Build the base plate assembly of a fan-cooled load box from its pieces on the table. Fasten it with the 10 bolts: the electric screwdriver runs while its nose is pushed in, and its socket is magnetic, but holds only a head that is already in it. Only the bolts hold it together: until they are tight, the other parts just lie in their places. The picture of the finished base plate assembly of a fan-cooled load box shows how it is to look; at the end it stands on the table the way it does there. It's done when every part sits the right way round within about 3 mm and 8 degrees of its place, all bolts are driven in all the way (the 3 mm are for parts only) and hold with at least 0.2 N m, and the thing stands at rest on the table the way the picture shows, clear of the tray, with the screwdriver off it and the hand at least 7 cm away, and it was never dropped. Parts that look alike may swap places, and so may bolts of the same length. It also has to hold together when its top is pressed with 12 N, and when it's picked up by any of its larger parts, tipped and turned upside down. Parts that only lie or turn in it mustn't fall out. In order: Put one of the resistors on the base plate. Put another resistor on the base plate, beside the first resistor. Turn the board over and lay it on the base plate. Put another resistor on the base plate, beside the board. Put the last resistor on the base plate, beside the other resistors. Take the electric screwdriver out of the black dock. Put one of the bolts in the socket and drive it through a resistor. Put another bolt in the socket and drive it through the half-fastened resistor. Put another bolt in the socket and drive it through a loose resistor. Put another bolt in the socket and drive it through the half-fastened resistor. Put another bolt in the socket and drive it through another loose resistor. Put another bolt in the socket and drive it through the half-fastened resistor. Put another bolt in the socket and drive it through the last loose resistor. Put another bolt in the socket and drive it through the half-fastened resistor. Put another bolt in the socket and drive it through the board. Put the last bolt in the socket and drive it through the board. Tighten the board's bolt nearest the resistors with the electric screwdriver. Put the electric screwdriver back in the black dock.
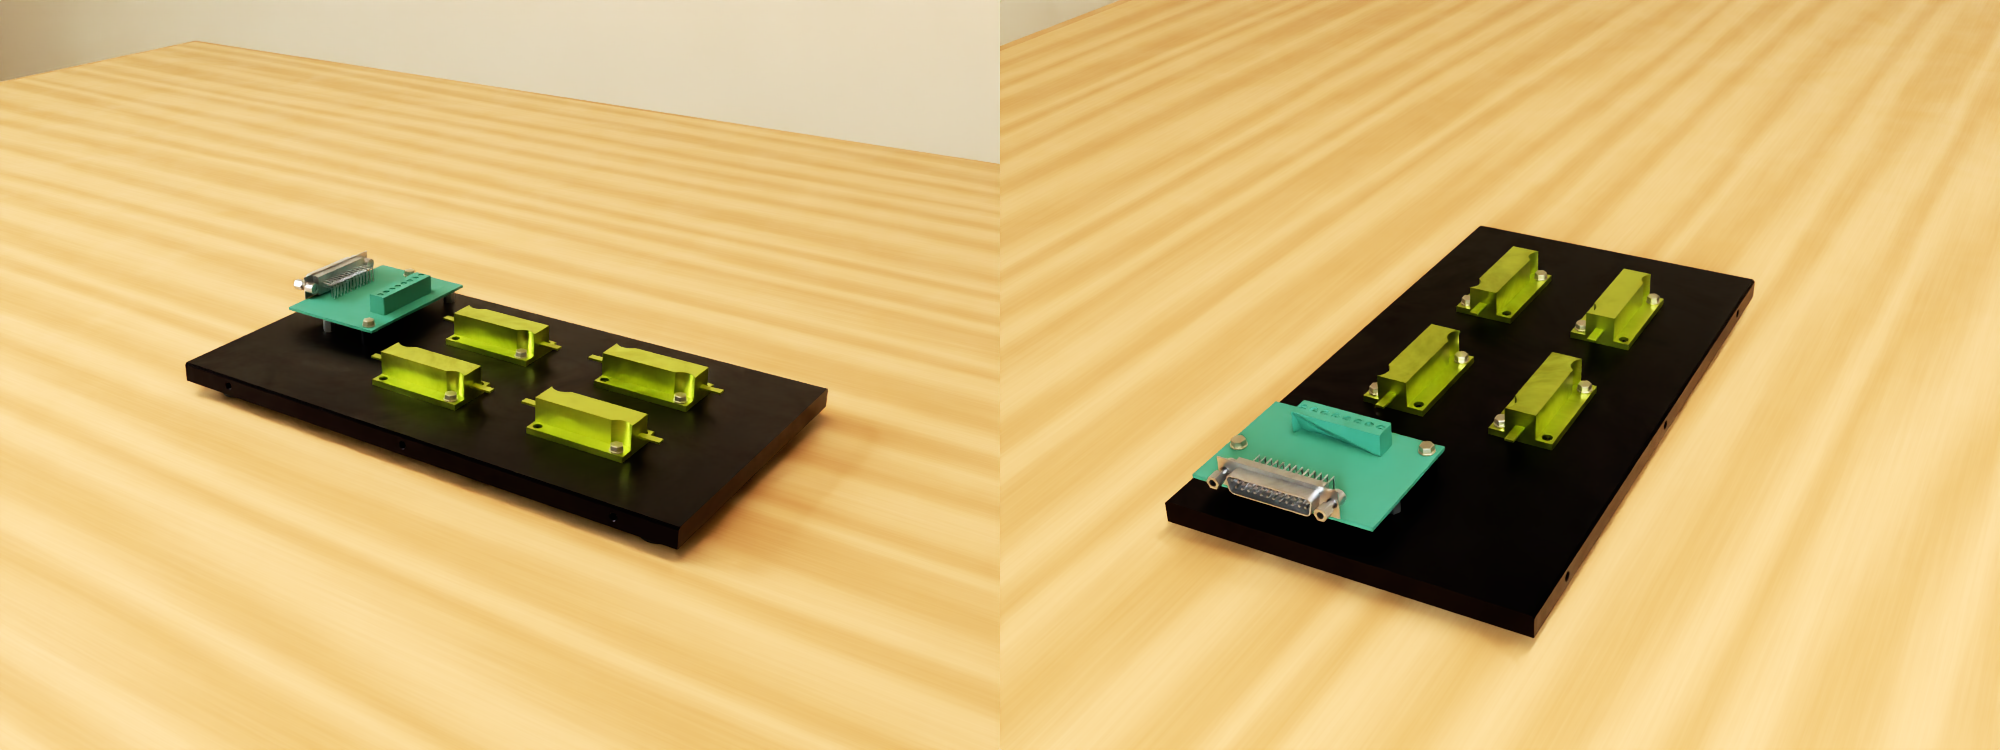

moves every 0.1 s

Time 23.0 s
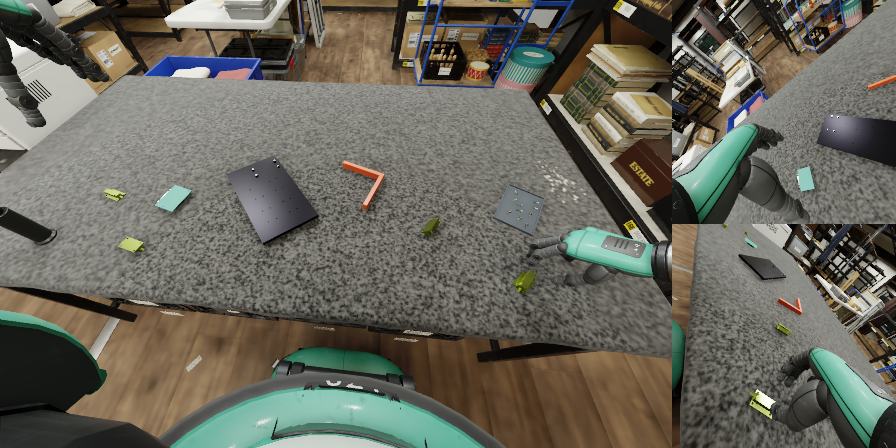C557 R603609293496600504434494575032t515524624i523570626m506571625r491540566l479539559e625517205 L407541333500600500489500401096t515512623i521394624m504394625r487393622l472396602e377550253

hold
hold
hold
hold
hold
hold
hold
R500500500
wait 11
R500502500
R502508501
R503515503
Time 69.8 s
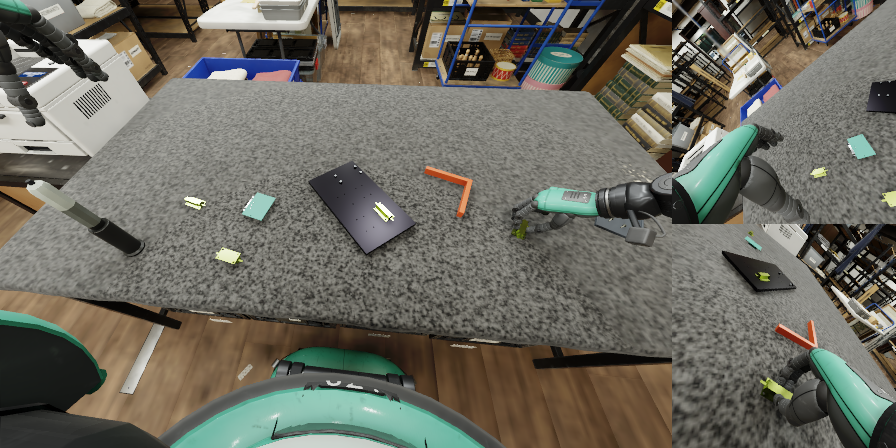C556 R616622327496600503424495565010t516537623i524561625m506562625r490543556l478542551e625549235 L406541332500600500489500401096t515512623i521394624m504394625r487393622l472396602e376549252

R496487501500499500500i499495499m500497499
R491482501500497500500
R483476501500494500500t500507499
R475472501500491500500e502491502
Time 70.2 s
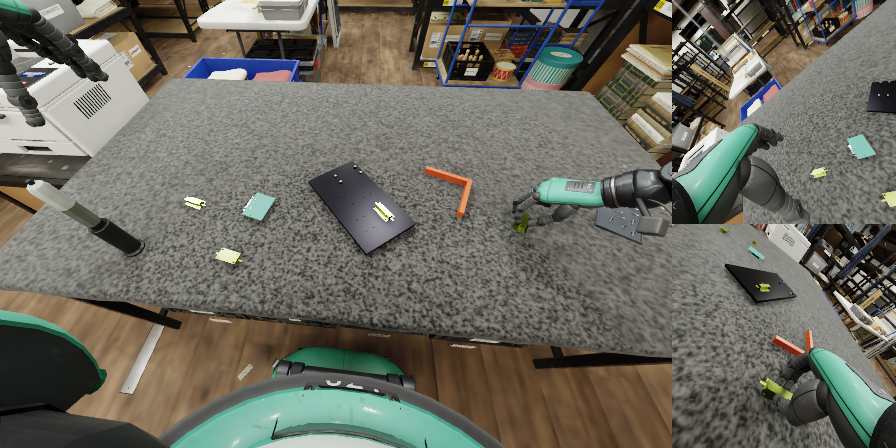C556 R611614328496600503420495560010t515536623i523561625m506562625r490543556l478542551e625547234 L406541332500600500489500401096t515512623i521394624m504394625r487393622l472396602e376549252

R465473502500487500500m500497499
R458477502500484500500t501509497i499495498m500496498
R453484502500482501500
R451490501499481501500
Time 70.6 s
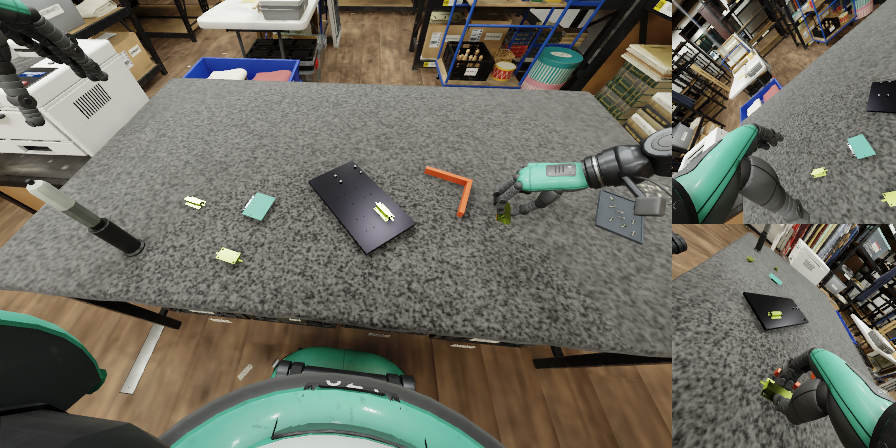C556 R594606328495600502409495541010t515536623i523561625m506562624r490543556l478542551e625546237 L406541332500600500489500401096t515512623i521394624m504394625r487393622l472396602e377549252

R448496501499480500500m500496499
R445499503500480500500e489511526
R445499505500480500500
R446498505500480501500
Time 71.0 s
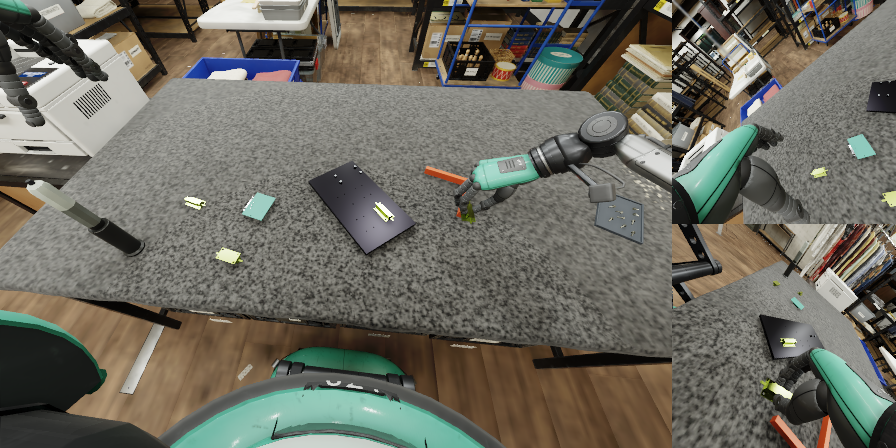C556 R572605330495600500401495514010t515537623i523561625m506562625r490543556l478542551e621551248 L406541332500600500489500401096t515512623i521394624m504394625r487393622l472396602e376549252

R447498503500480501500
R448498501500480500500
R449497500500480500500
R449497500500480500500e475506532
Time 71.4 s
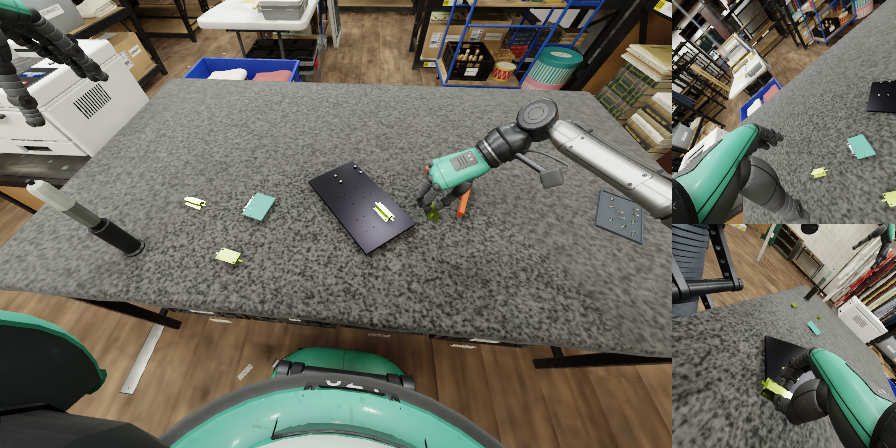C556 R552605330495600499401495486010t515537623i523561625m506562625r490543556l478542551e612556260 L406541332500600500489500401096t515512623i521394624m504394625r487393622l472396602e376549252

R449500501500480500500
R448503503500480500500i500495499
R449509503500481501500
R451513503500482501500
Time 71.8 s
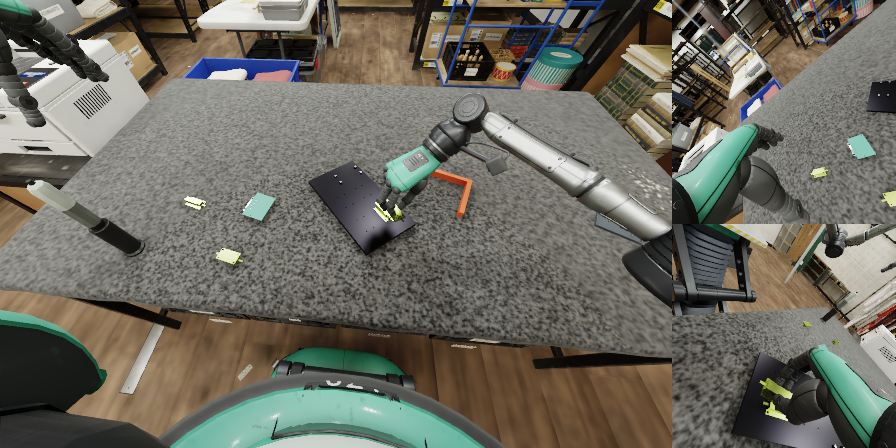C556 R531607331495600498409494460010t515537623i524561625m506562625r490543556l478542551e599559273 L406541332500600500489500401096t515512623i521394624m504394625r487393622l472396602e377549252

R458515501500484500500
R465513501501487500500e469502519
R475511500501491500500m500495498
R483508501501494500500
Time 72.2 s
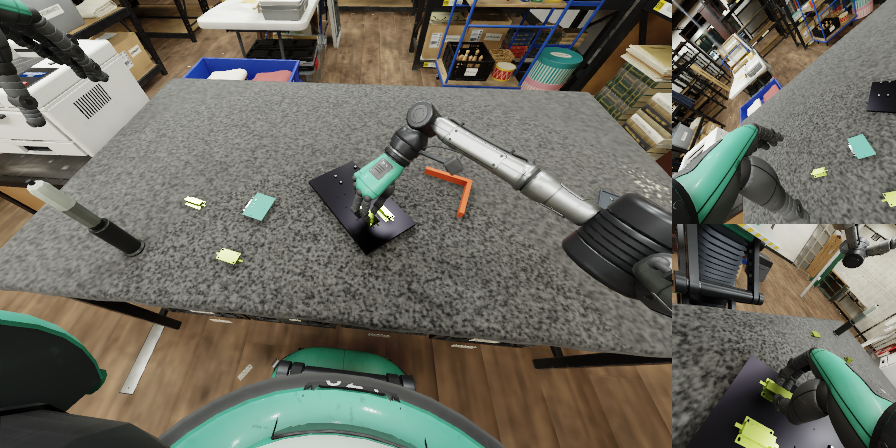C556 R518612332495600497417494445010t515537623i524561625m507562625r490543556l478542551e586561281 L406541332500600500489500401096t515512623i521394624m504394625r487393622l472396602e377549252

R492504500
hold
Rt502509497
hold
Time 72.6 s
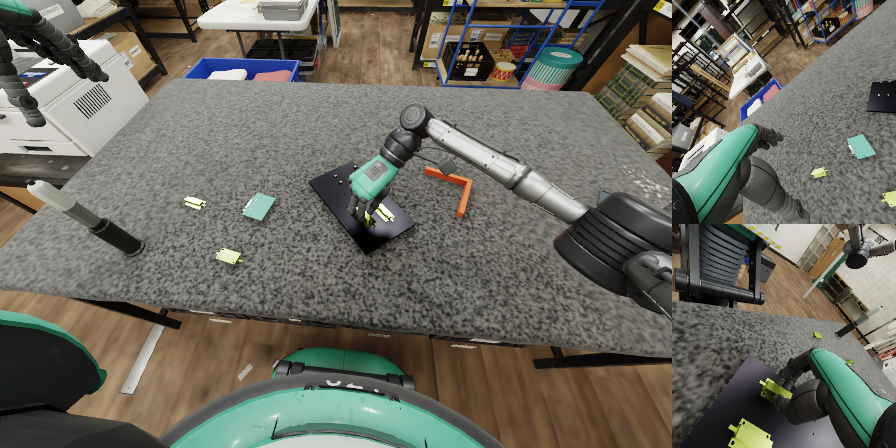C556 R517613332496600497417495444010t516536623i524561625m507561625r490543556l478542551e584561282 L406541332500600500489500401096t515512623i521394624m504394625r487393622l472396602e377549252

hold
Ri499494498
Rt501509497
hold
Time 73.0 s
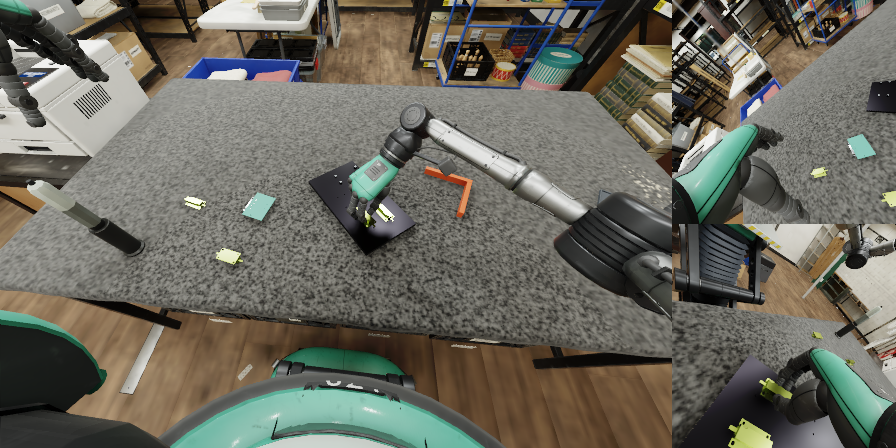C556 R517613332496600497417495444009t516536623i524560625m507561625r490543556l478542551e584561282 L406541332500600500489500401096t515512623i521394624m504394625r487393622l472396602e377549252

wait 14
R500502500
R500504499500500499500
R500507498
R500509498501501498500
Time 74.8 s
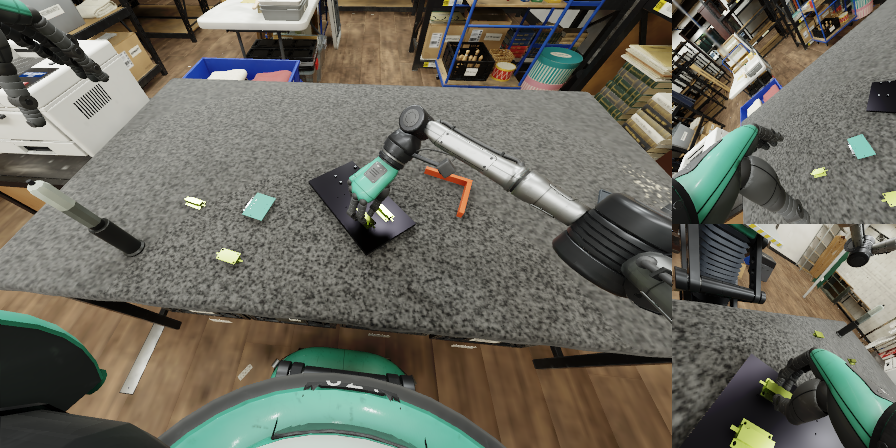C556 R517614331496600497417495444009t516536623i524560625m507561625r490543556l478542551e584562282 L406541332500600500489500401096t515512623i521394624m504394625r487393622l472396602e377549252

R500509498
R501506498
R500504499501500499500
R500503499
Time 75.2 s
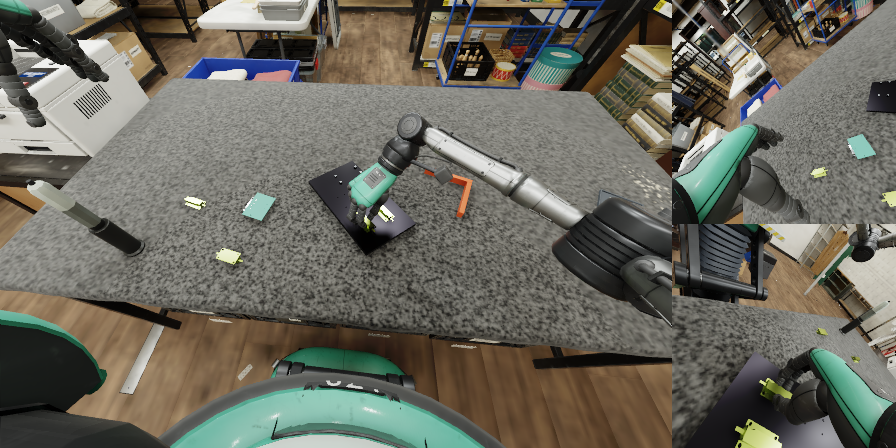C556 R517617331498600498417498445009t516536623i524560625m507561625r490543556l478542551e584563281 L406541332500600500489500401096t515512623i521394624m504394625r487393622l472396602e377549252

R499502500
R500503500
Rm499497499
Rt500510497i499495499
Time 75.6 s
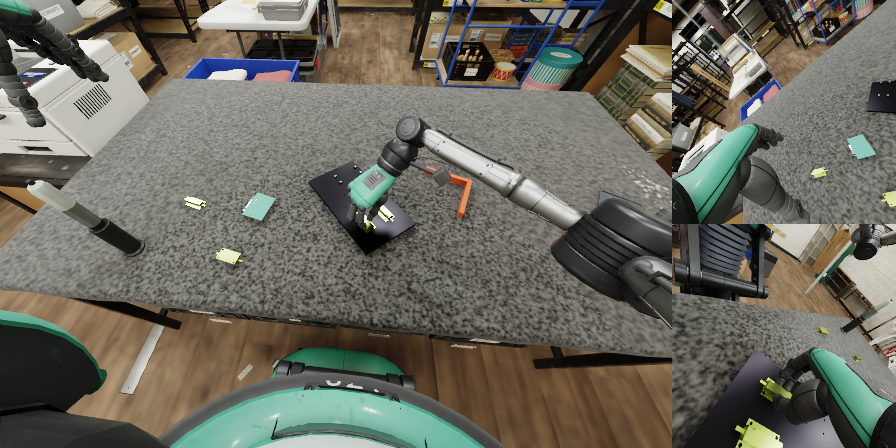C556 R517618331499600499417498445006t516538623i523559624m507559624r489543556l478542551e584563281 L406541332500600500489500401096t515512623i521394624m504394625r487393622l472396602e377549252

Rt500508498m499498499
Rt500506498m500498499
Rt500507498
Rm500497500
hold
Ri500496499
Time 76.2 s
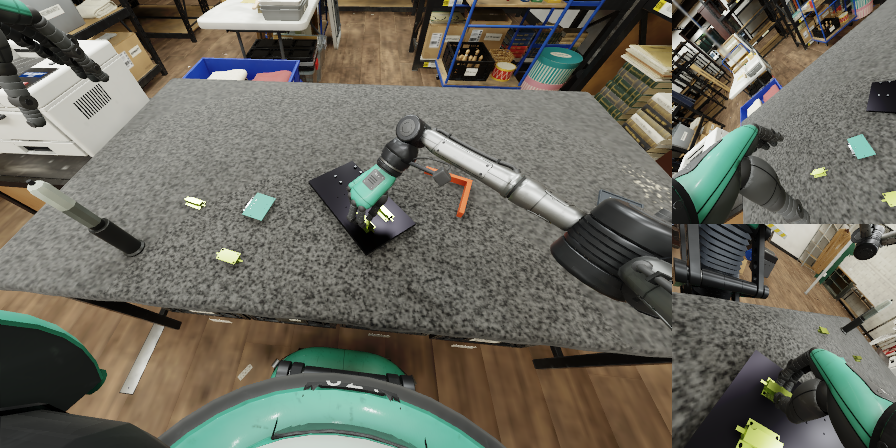C556 R517618331499600499417498445004t516539623i523558625m506558624r489544555l479542551e584563281 L406541332500600500489500401096t515512623i521394624m504394625r487393622l472396602e377549252

Rt500507498m500497499
hold
Rt501508498i499496499
hold
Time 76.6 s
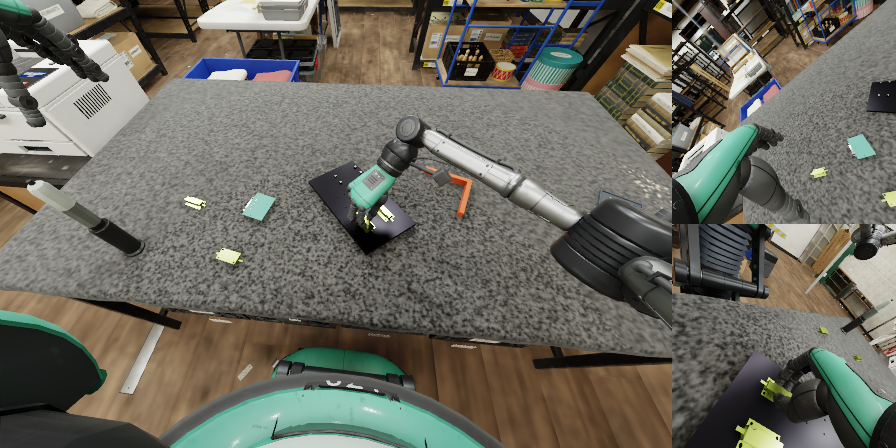C556 R517618331499600499417498445004t516539623i523557625m506558624r489544555l479542551e584563281 L406541332500600500489500401096t515512623i521394624m504394625r487393622l472396602e377549252

hold
Rm500497499
Rt500508497
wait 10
Rm500496498
hold
hold
hold
hold
hold
hold
hold
hold
R500501499500499500500
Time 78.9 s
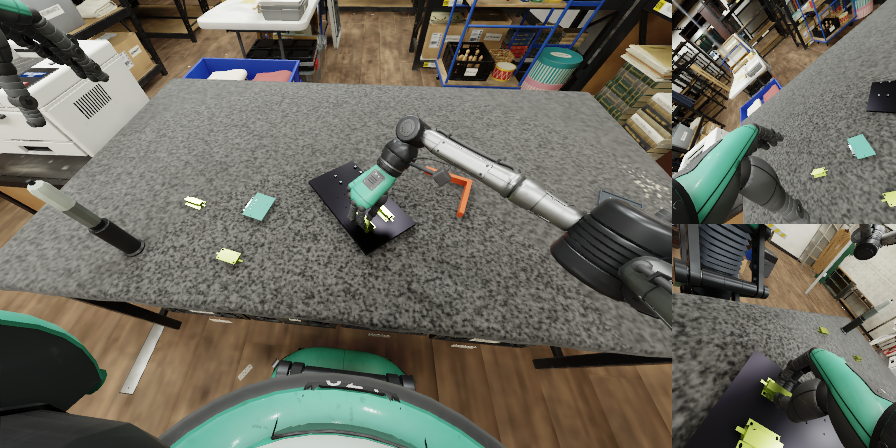C556 R517618331499600499417498445003t516539623i523557625m506558624r489543555l478542551e584563281 L406541332500600500489500401096t515512623i521394624m504394625r487393622l472396602e377549252

R499501499
R499501499500499500500
R500501499t501509497
hold
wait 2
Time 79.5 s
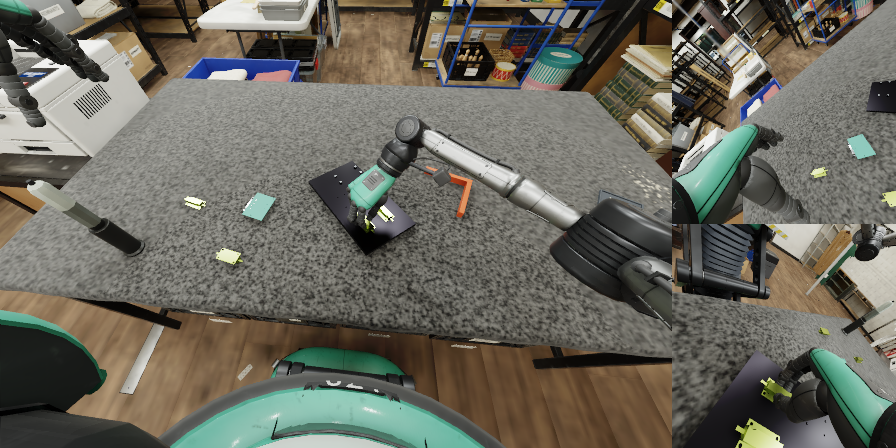C556 R517619331499600499417498444003t516539623i523557625m506557624r489543555l478542551e584563281 L406541332500600500489500401096t515512623i521394624m504394625r487393622l472396602e377549252

R500501500
R499501501
Ri500496499
R499501500
